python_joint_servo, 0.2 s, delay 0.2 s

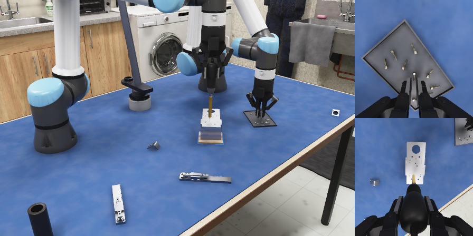R joints 35 8 93 101 90 -100, 430 1 268, 0 0 -100, 71 71 0, 35. L joints 1 7 134 141 90 -72, 453 279 39, 0 0 -100, 96 28 0, 8. Camera 1119 -760 592, -68 59 -44, 66 75 -1
right.servo_j([0.610, 0.142, 1.623, 1.763, 1.571, -1.747])
right.gripper.move(0.035)
left.servo_j([0.021, 0.121, 2.343, 2.460, 1.575, -1.263])
left.gripper.move(0.008)

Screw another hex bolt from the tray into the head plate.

right.servo_j([0.610, 0.145, 1.636, 1.780, 1.570, -1.747])
right.gripper.move(0.025)
left.servo_j([0.020, 0.147, 2.355, 2.500, 1.575, -1.263])
left.gripper.move(0.009)
